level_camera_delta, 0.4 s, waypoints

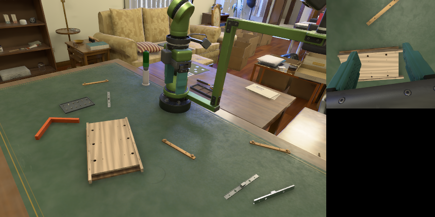R 51 287 605, 0 100 0, 40 0 -92, 71. Camera 1331, 3 53 85, 100 -5 0

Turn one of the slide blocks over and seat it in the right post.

R529572490500549500469
